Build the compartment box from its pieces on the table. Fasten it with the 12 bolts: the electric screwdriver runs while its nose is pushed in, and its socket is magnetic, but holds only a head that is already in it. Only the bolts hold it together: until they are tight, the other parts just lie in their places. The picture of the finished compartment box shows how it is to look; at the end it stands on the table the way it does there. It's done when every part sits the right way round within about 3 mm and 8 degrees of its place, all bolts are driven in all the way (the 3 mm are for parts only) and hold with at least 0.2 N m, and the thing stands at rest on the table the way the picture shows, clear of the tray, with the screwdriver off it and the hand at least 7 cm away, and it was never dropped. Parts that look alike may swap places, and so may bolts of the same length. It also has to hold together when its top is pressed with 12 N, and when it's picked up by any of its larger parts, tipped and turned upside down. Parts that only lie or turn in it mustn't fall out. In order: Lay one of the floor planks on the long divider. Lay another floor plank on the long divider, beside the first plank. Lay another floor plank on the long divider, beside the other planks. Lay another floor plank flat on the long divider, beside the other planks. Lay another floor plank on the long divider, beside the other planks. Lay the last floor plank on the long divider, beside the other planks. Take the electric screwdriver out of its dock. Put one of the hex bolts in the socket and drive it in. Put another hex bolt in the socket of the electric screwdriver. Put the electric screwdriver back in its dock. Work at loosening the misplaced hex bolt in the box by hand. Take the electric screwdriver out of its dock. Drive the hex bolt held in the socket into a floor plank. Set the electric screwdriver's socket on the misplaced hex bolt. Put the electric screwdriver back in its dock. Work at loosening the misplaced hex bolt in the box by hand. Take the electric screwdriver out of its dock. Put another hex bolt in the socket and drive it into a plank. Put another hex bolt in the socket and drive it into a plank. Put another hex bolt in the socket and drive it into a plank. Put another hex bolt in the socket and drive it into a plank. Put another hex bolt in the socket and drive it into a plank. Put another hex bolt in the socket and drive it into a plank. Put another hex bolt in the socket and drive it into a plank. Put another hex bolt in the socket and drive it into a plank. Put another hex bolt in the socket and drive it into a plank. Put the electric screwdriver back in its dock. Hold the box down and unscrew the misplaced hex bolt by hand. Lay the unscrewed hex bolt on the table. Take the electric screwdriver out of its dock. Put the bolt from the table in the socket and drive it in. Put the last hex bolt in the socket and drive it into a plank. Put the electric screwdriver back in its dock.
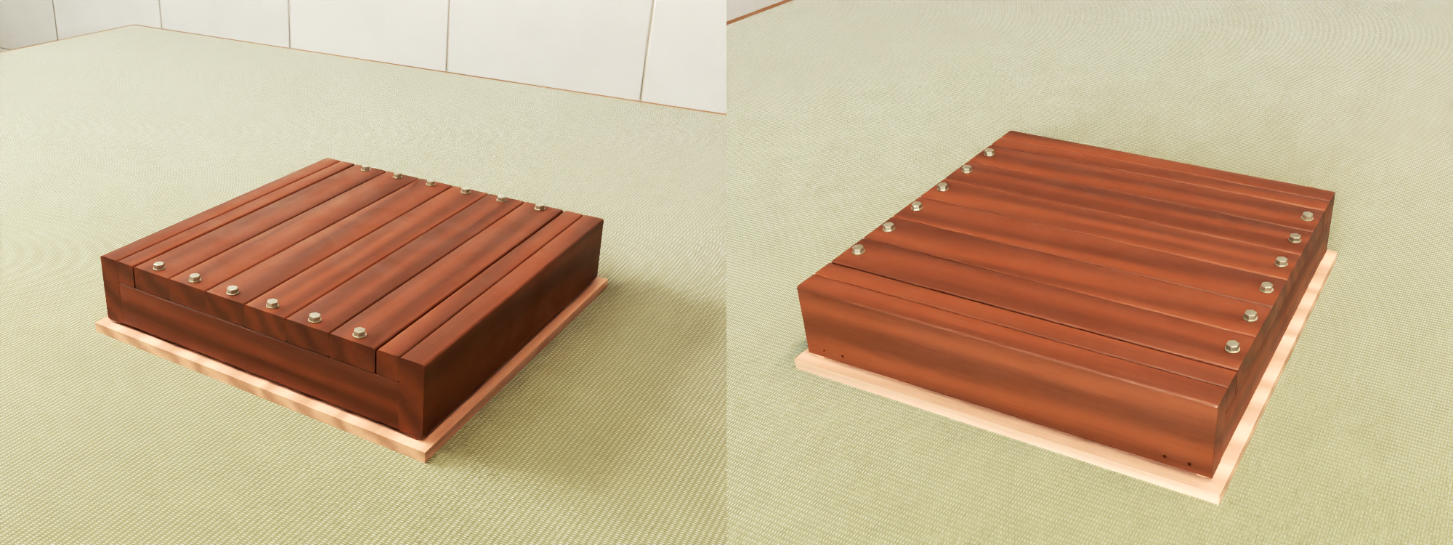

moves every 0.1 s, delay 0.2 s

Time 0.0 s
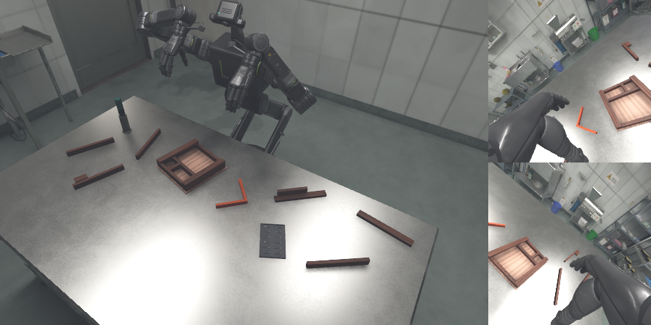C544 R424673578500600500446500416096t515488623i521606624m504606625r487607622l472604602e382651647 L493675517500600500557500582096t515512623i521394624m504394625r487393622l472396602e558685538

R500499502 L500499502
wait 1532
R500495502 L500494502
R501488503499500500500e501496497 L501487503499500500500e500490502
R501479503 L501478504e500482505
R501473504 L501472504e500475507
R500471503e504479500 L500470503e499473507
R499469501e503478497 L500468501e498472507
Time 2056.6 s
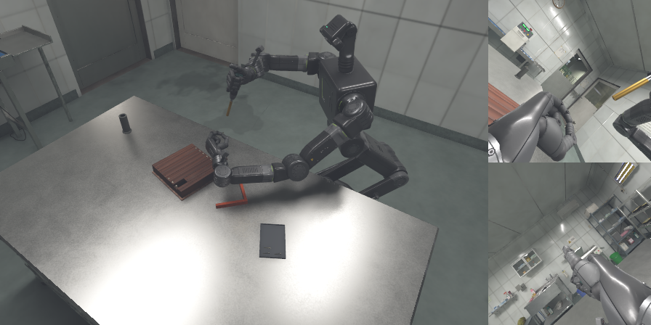C544 R496659514520502402407469480000t566595580i522543571m505542571r489540570l471546572e519693638 L475726530542496591588525460000t517462606i519449608m507455564r490457557l478459552e552738491

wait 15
R499501501500503500500 L501498501
R497504501498508500500 L501497501
R495508500497512500500 L502496501
R493509500496515500500e503535480 L502495502
R492509501495516501500 L502495501
R492510501495517501500e506533477 L502495501
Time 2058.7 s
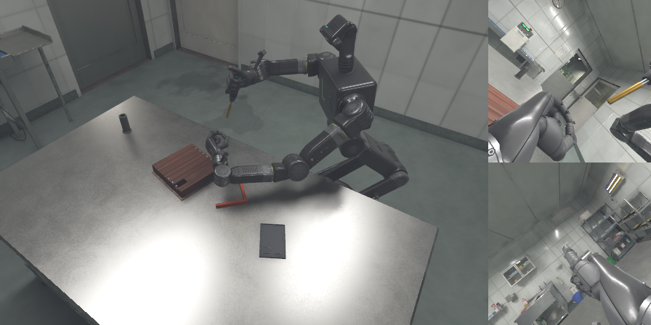C544 R493661514508499400405469493000t566595580i522543571m505542571r489540570l471546572e519701634 L475725530542496591588525460000t517462606i519449608m507455564r490457557l478459552e552738491

R491511501495517500500
R491511501495517500500
R491511502495517500500e510522477
R492512503495517500500e508515481
R494511503496514500500e505507486
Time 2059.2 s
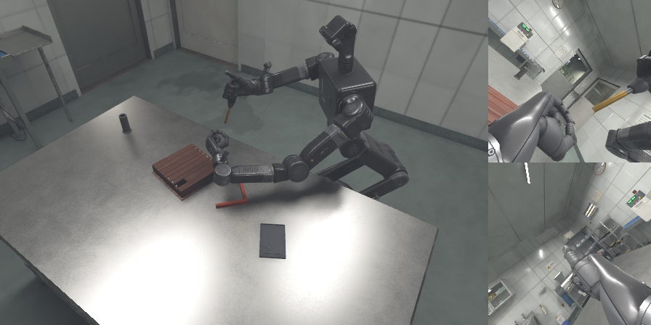C544 R487667514479490403408469524000t566595580i522543571m505542571r489540570l471546572e523717623 L475724530542496591588525460000t517462606i519449608m507455564r490457557l478459552e553739491

R495510503497511500500e503503490
R496507502498507500500e501499495
R498505501499504500500e499496499
R500502501
Li501504496
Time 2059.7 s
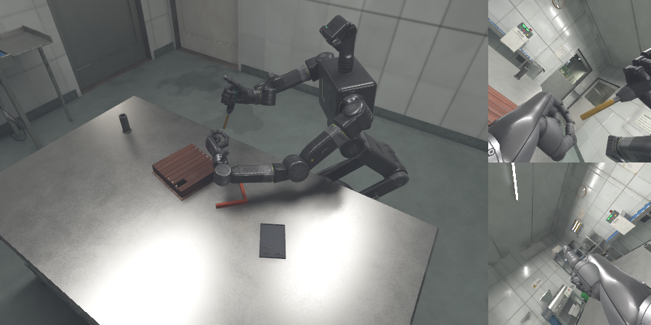C544 R483673515460484410415472543000t566595580i522543571m505542571r489540570l471546572e526722617 L475724530542496591588525460000t517462606i519449608m507455564r490457557l478459552e553738491

hold
hold
hold
Li501505497
hold
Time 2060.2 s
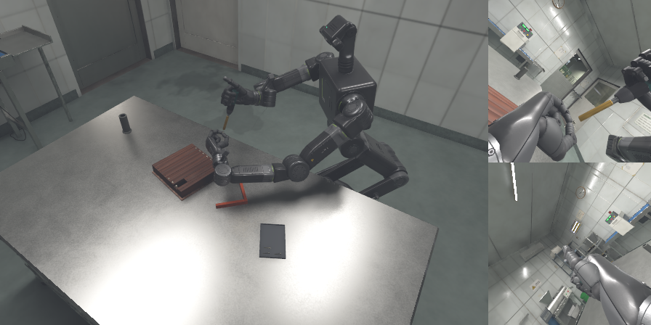C544 R482673515459484410415472544000t566595580i522543571m505542571r489540570l471546572e525721617 L475724530542496591588525460000t517462606i520449607m507455564r490457557l478459552e553738491

Lt500498500
hold
hold
hold
hold
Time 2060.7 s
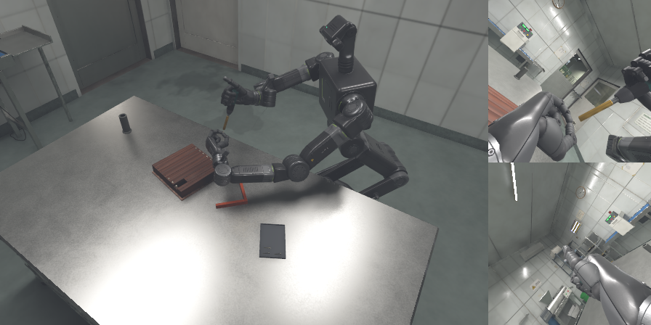C544 R482673515459484410415472544000t566595580i522543571m505542571r489540570l471546572e525721617 L475724530542496591588525460000t517462606i520449608m507455564r490457557l478459552e553738491

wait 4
Lt501497499
hold
hold
hold
Li500504497
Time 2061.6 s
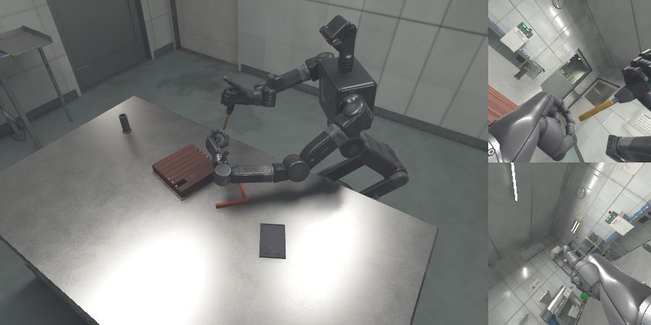C544 R482673515459484410415472544000t566595580i522543571m505542571r489540570l471546572e525721617 L475724530542496591588525460000t518462607i520450607m507455564r490457557l478459552e553738491

hold
Lt500495497i500503499
hold
hold
hold
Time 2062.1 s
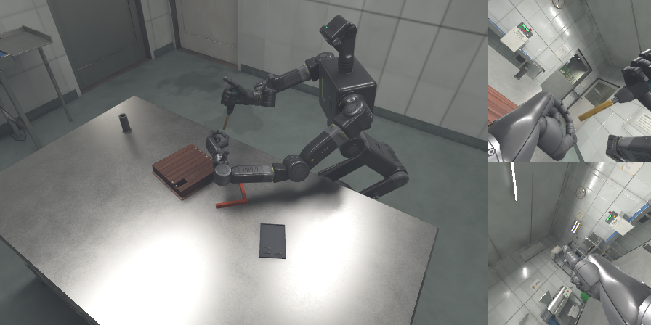C544 R482673515459484410415472544000t566595580i522543571m505542571r489540570l471546572e525721617 L475724530542496591588525460000t518461606i520450607m507455564r490457557l478459552e553738491

hold
L501497501499501500500
L502495502499502500500
L502494502499503500500
L502494502
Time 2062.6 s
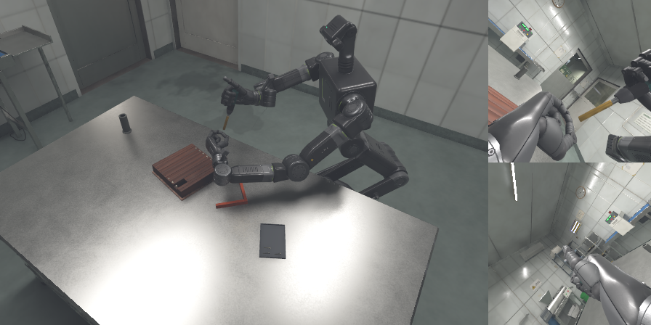C544 R482673515459484410415472544000t566595580i522543571m505542571r489540570l471546572e525721617 L475724530543496590588524459000t518461606i519451607m507455564r490457557l478459552e552738491

L501495501
L502496501
hold
hold
hold
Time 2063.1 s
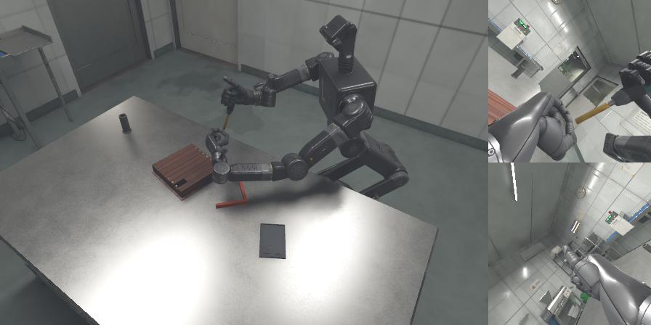C544 R482673515459484410415472544000t566595580i522543571m505542571r489540570l471546572e525721617 L475722530545497589587524457000t518461606i519451607m507455564r490457557l478459552e551736491

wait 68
R499499506500501499500 L503497499498499501500t500497499i500501499m500500501r500501501l500500501
R494499514500504498500 L505495495494498502500t500501500i499495500m500501505r500500502l500500502
R489500522500506497500e498500510 L508493491490496504500t500506502i499490501m500503506r500501503l501502505
R487500527500508497500 L510490489487494505500t500507500i499489501m500501507r500502507l500501503
R485500531499509497500e498501514 L513489487485493505500t500506500
R483501532499509497500 L515488486484492505500m500499504r500501504l500500502
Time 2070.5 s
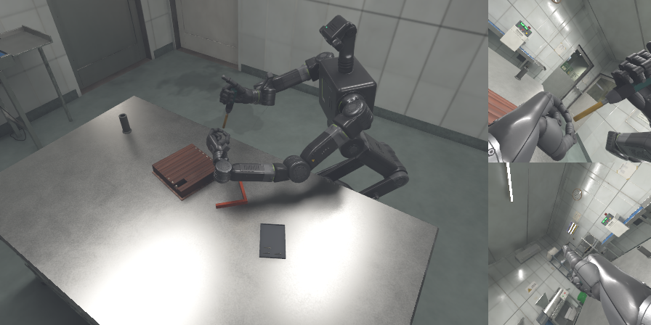C544 R480674520454485412416474548000t566595580i522543571m505542571r489540570l471546572e525722619 L477721528542505591588523458000t518462606i519445607m507457568r490458559l478459554e554737487

R482502535499510496500 L515488486484492506500t500501500r500500502
R483502536500510496500e500502516 L515488486484492506500e518492473
R483503537500510496500 L515488486483492506500l500500501
R482502539500510496500e499500517 L515488485483492506500
R482503538499510496500 L515489485483492506500
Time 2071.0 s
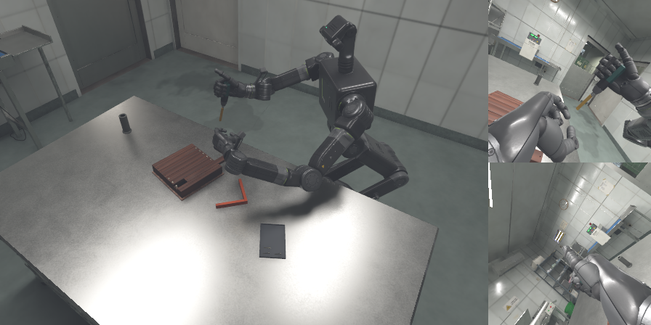C544 R470675537440487421424480562000t566595580i522543571m505542571r489540570l471546572e525723626 L483717520528534590591521464006t518468606i518438608m507457574r490460566l478460558e563737474

R481502538499511496500e499499515 L514488486483492506500
R481503538499511496500 L514487486483493506500l501501501
R482503538500511496500 L514487486484493506500
R482503539500510496500e501499514 L514488487484492506500
R482503540499510496500 L515489487483492505500
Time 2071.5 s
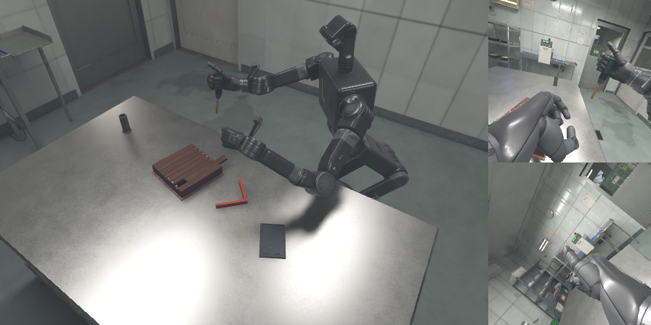C544 R459678556426490434435486575000t566595580i522543571m505542571r489540570l471546572e525724635 L489712512510562578594520471006t518468606i518438608m507457574r490460566l478460559e573731462

R482503540499510496500e501497515 L515489487483492505500
R483504540500511495500 L514489487483492506500
R484503539500510496500 L513489488483492506500
R485506537499509496500e501499512 L514490488483492506500
R487508532499508497500 L514490487483492506500
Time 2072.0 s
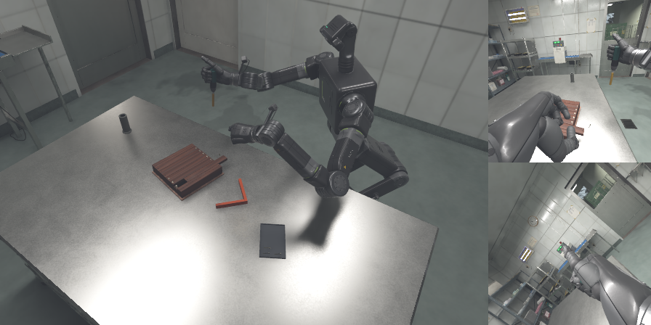C544 R449680577414495449449490586000t566595580i522543571m505542571r489540570l471546572e525724643 L496707503493582556595522479006t518468606i518438608m507457574r490460566l479461559e581722453

R490507527499507497500 L514489488484493506500
R492508521500506497500 L514489488484493505500
R495509516500504498500 L514490487483492505500
R498509511500503499500 L513491488484493505500
R500508507e502502504 L511492490486494505500
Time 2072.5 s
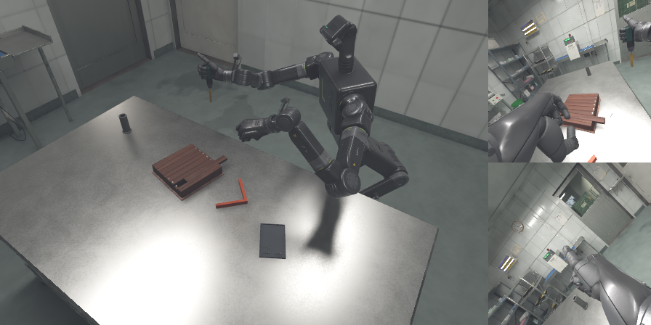C544 R442685592408500461461494592000t566595580i522543571m505542571r489540570l471546572e527725648 L502703495478594528595527485006t518468606i518438608m507457574r490460566l479461559e588715447

R501506503 L509494493490495504500
R501504501 L507495496493496502500
R501503500500500499500 L505497498496498501500
R501500501
hold
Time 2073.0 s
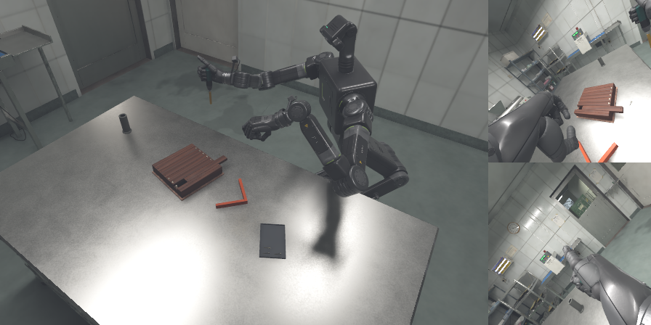C544 R441689595407500463463494593000t566595580i522543571m505542571r489540570l471546572e528726649 L507700489470595504595531489006t518468606i518438608m507457574r490460566l479461559e592710445

L501498501
hold
hold
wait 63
B502497504
B506490514
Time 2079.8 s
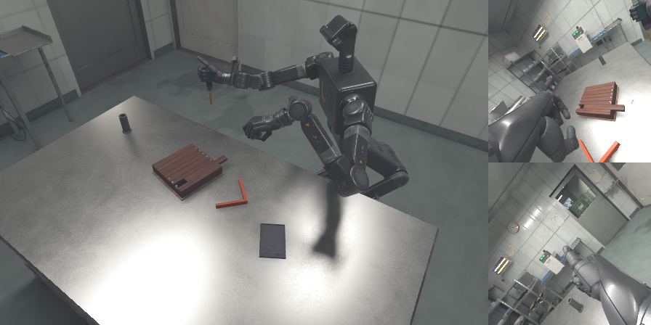C544 R441690595407500463463495593000t566595580i522543571m505542571r489540570l471546572e528727649 L507699489469595503595531489006t518468606i518438608m507457574r490460566l479461559e592709444

L500499502499500500500 B511481527
B517473539
B522465550
B526459559
B530454566
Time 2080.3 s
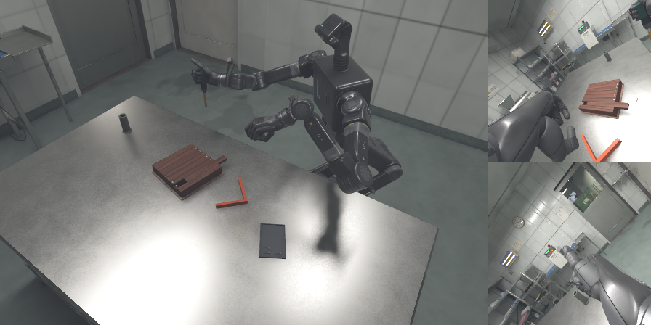C544 R435690589410500456457494590000t566595580i522543571m505542571r489540570l471546572e518727649 L509700487469595500595531496006t518468606i518438608m507457574r490460566l479461559e596710449

B534450573
B535447577
B535446578
B535447577
B534449575
